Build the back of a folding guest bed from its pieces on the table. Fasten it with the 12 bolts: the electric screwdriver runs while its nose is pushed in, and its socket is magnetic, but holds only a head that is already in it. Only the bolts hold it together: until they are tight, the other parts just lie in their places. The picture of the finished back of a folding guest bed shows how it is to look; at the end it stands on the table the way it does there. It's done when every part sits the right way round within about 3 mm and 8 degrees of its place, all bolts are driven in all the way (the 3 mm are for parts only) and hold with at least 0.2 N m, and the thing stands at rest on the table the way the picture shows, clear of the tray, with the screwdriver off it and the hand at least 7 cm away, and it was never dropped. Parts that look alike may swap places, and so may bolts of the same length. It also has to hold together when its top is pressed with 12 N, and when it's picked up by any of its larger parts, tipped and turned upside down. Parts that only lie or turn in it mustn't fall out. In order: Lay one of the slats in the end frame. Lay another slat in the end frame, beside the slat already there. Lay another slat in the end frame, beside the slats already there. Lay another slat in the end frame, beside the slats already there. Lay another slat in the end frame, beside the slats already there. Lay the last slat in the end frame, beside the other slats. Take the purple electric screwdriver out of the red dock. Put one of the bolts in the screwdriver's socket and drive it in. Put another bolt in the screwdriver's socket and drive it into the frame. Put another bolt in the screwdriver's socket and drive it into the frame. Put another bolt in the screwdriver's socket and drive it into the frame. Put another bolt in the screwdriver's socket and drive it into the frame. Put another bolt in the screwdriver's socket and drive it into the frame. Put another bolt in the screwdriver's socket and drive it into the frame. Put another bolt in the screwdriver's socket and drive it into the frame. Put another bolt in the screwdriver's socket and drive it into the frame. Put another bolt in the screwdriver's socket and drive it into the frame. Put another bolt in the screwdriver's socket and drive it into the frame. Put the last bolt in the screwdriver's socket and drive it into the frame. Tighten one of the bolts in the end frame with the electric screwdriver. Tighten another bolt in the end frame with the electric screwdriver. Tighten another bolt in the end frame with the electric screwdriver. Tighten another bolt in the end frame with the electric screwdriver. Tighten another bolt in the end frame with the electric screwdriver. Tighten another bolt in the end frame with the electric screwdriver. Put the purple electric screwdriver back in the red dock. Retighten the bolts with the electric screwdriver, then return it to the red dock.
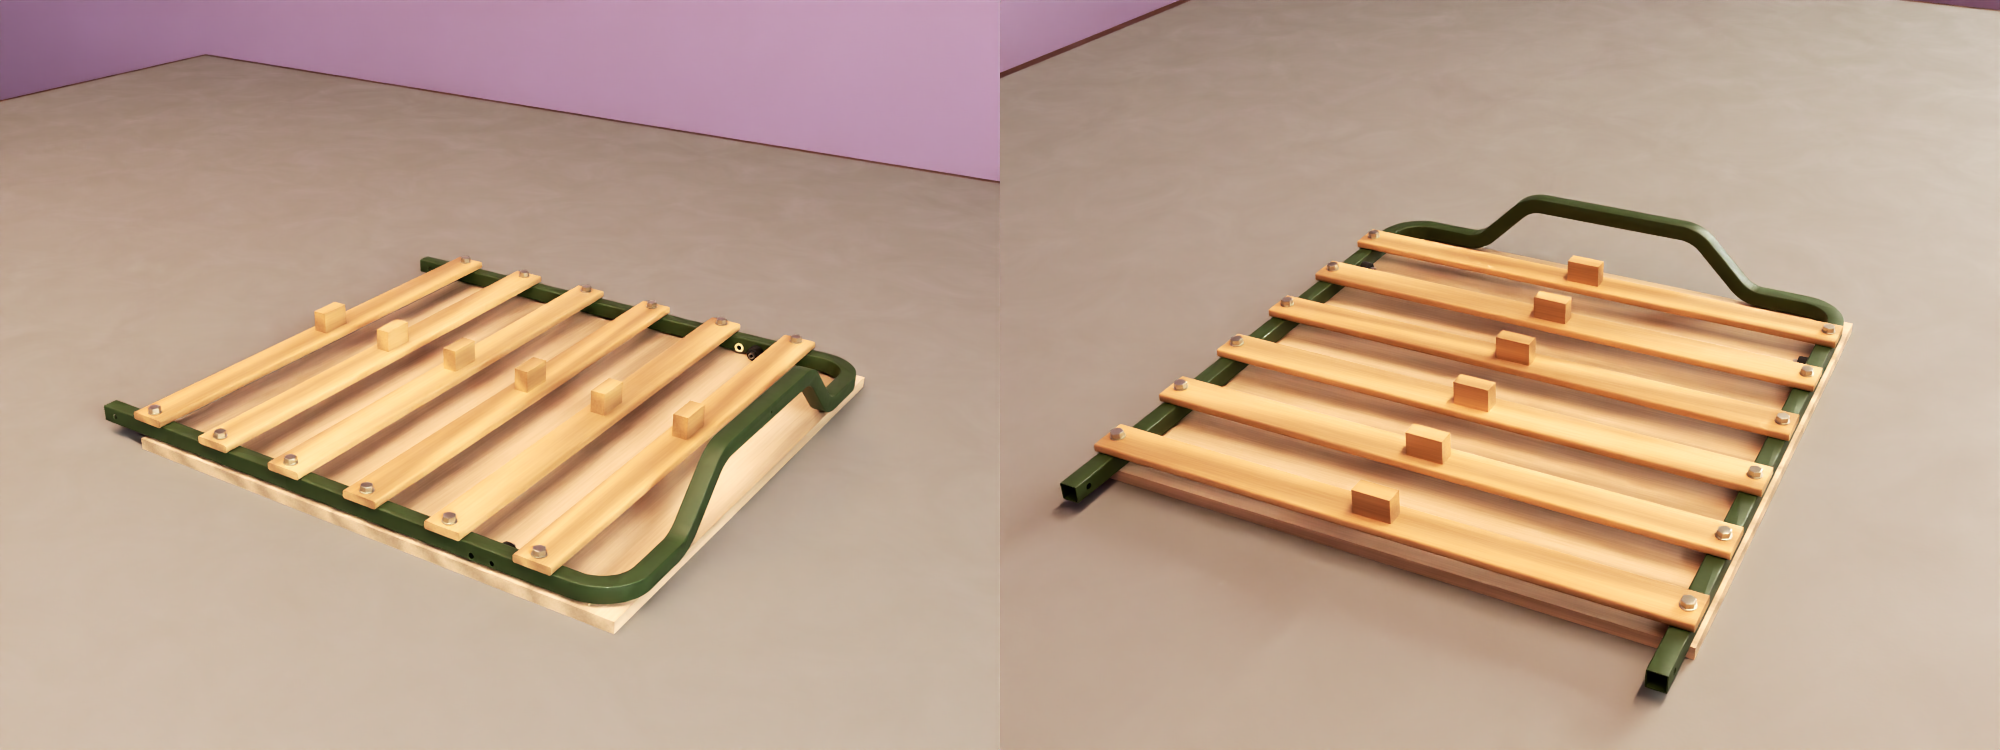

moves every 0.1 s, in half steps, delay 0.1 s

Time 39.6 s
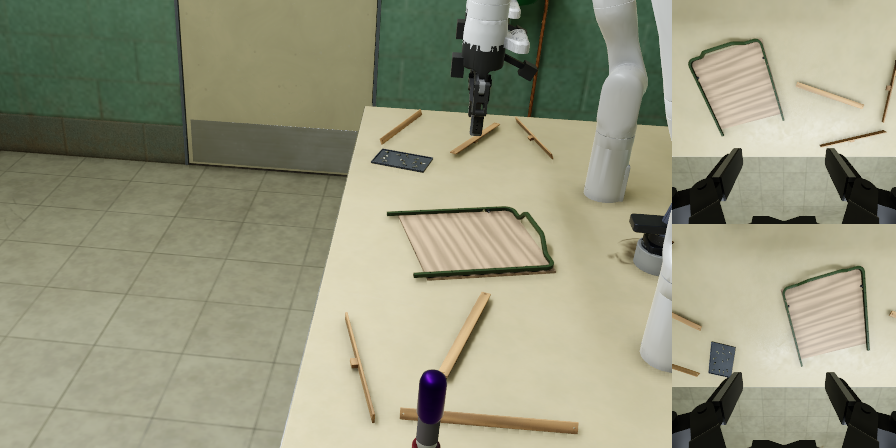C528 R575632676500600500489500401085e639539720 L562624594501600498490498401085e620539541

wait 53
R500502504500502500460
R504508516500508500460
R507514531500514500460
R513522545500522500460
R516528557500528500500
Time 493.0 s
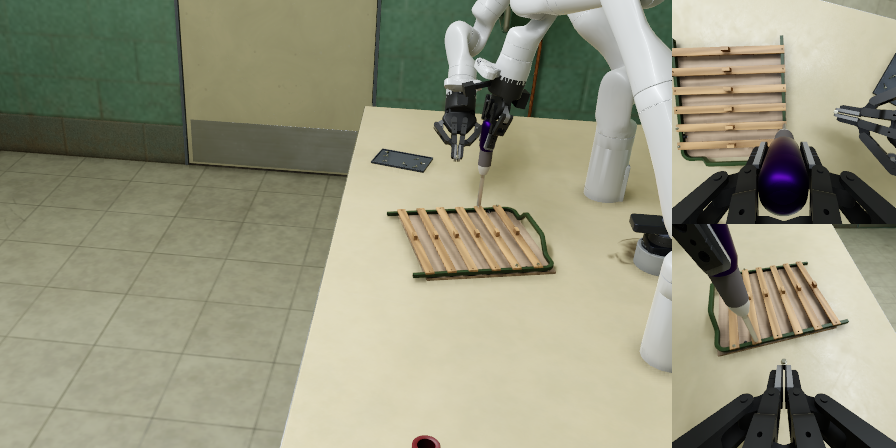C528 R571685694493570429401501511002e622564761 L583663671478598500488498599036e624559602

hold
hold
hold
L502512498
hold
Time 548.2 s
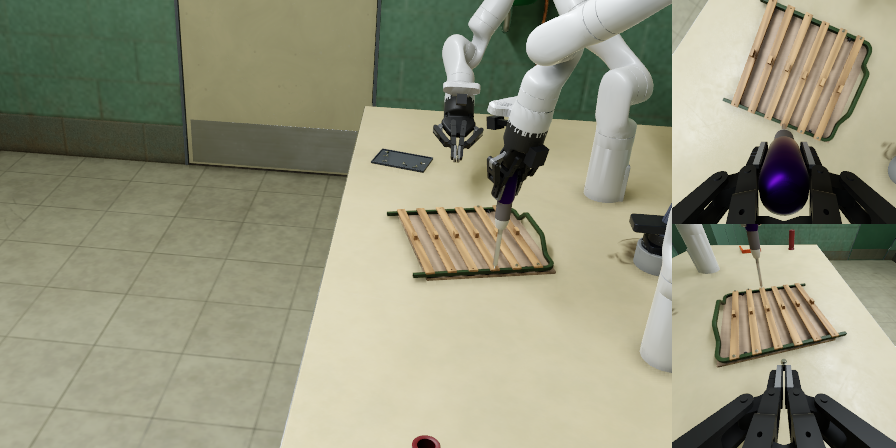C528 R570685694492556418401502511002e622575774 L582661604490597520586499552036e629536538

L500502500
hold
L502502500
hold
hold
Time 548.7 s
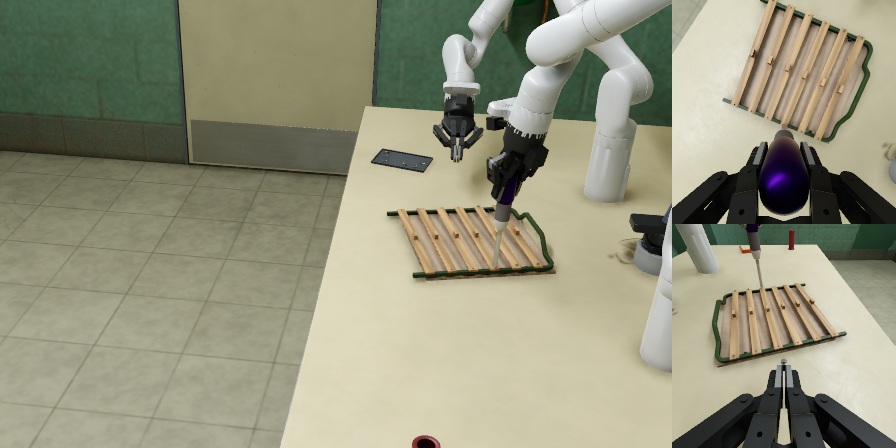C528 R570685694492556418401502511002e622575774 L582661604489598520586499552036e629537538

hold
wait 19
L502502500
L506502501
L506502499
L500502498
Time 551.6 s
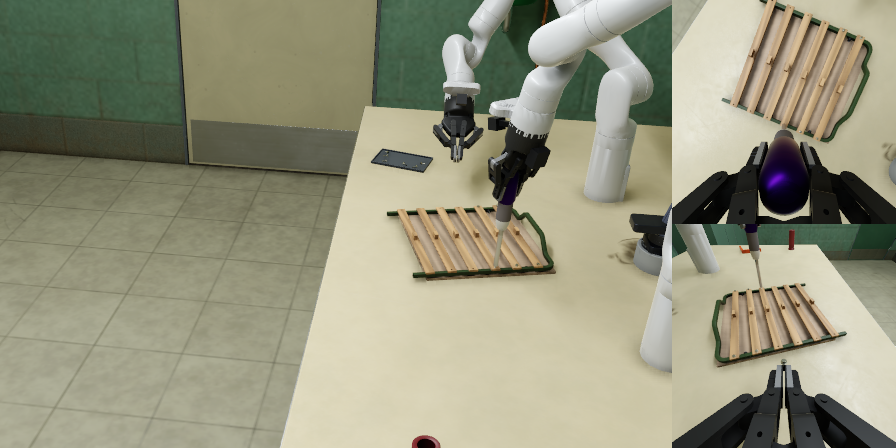C528 R570685694492556418401502511002e622575774 L583662604489597520586499552036e629536539

L496500502
hold
L498500500
L500500498
L500500498
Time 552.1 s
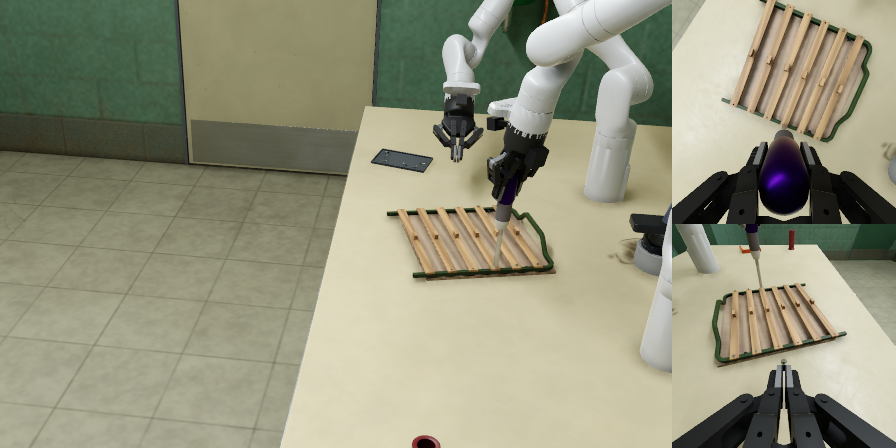C528 R570685694492556418401502511002e622575774 L583662604490597520586499552036e629537539

hold
hold
hold
hold
hold
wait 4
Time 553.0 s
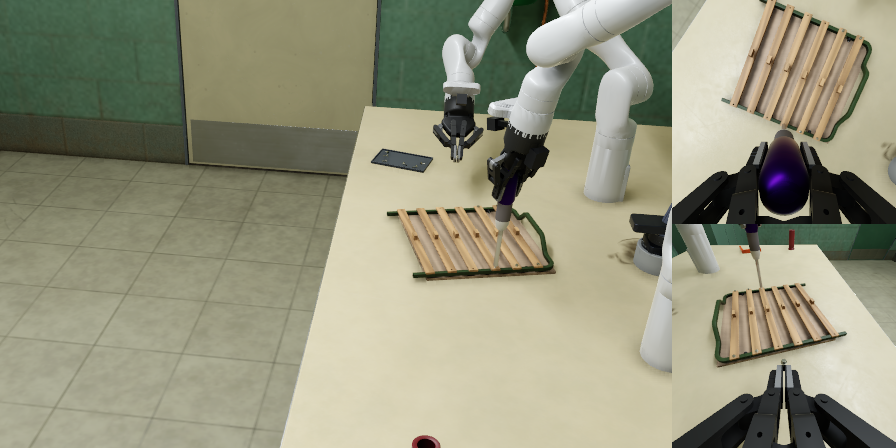C528 R570685694492556418401502511002e622575774 L583662604490597520586499552036e629536538

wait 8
L500502498
L502506498
L502508498500500500500
L502508498
L502510498
L502512496
hold
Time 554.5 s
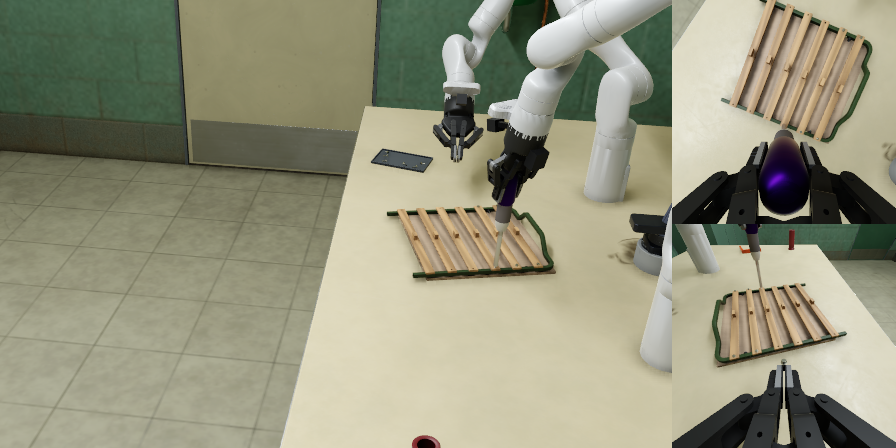C528 R570685694492556418401502511002e622575774 L583662604490597520586498552036e629537538

hold
hold
hold
hold
hold
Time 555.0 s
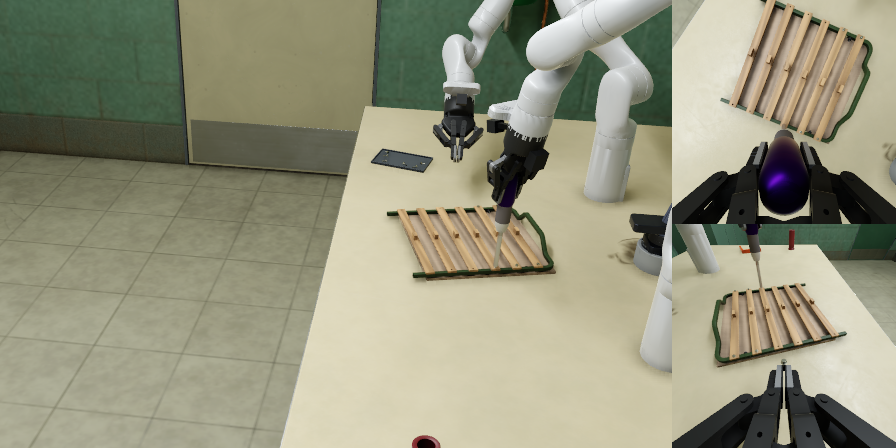C528 R570685694492556418401502511002e622575774 L583663603490597520586498552036e628537538

hold
hold
hold
hold
hold
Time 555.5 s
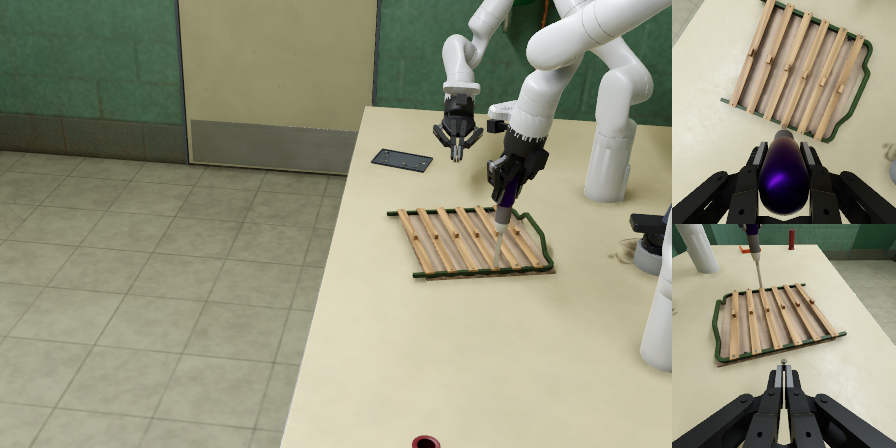C528 R570685694492556418401502511002e622575774 L583663603490597521586498552036e628537538

L502506498
L502504500
L500502500
L500498500
L500496500
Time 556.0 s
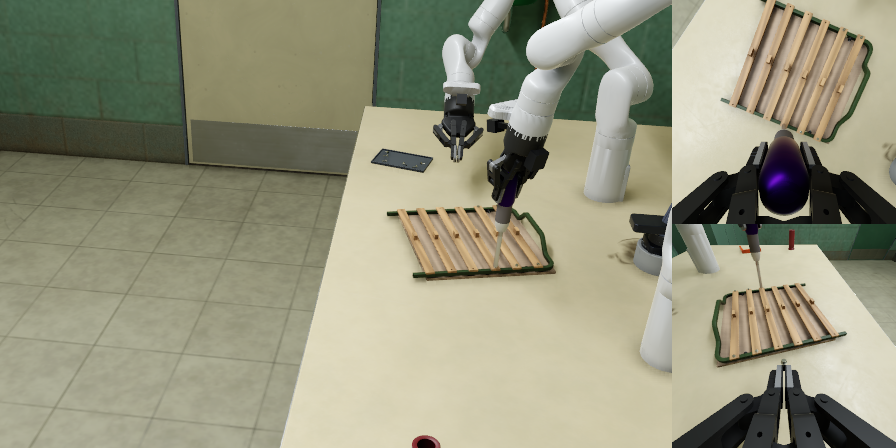C528 R570685694492556418401502511002e622575774 L583662604490597520586498552036e628537538

hold
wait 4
L500498500
hold
hold
hold
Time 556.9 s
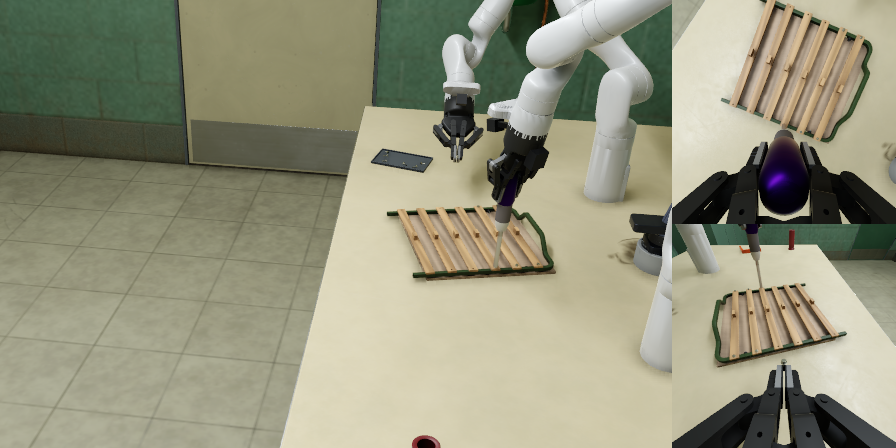C528 R570685694492556418401502511002e622575774 L583662604490597520586498552036e628537538

hold
hold
hold
hold
hold
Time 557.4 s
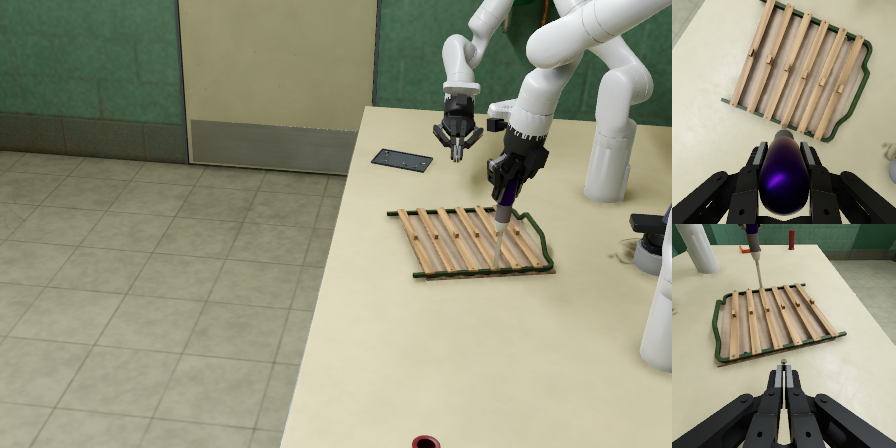C528 R570685694492556418401502511002e622575774 L583662604490597520586498552036e628537538

hold
hold
hold
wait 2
L498498498
L494498497502500496500e485504490
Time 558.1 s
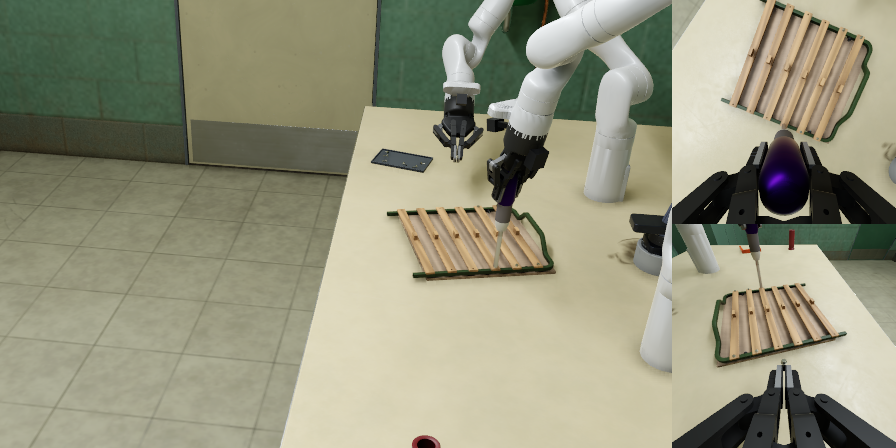C528 R570685694492556418401502511002e622575774 L583662604490597520586498552036e628537538

L485498492505500489500
L472502483510500481500e444516464
L461502476515500474500
L452506469517500470500
L450510469517500470500
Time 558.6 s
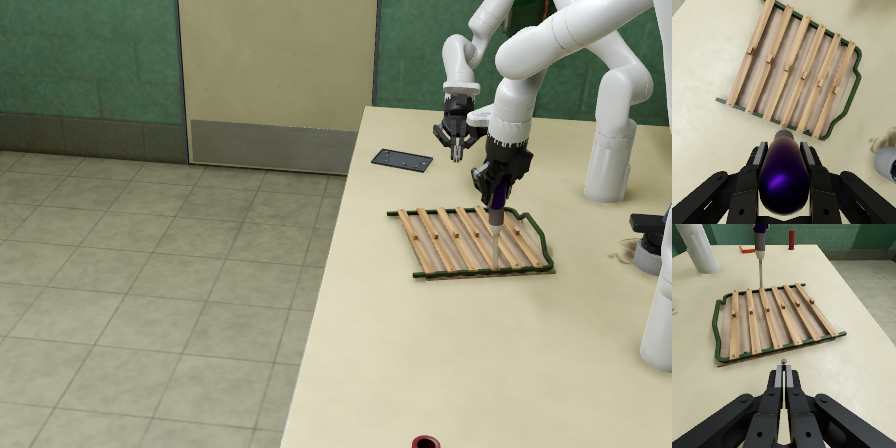C528 R570685694492556418401502511002e622575774 L576663600505596529584481550036e618540531

L453514471519500470500
L457516476519498470500
L472512485514498478500
L485504492507500489500
L494496497504500498500
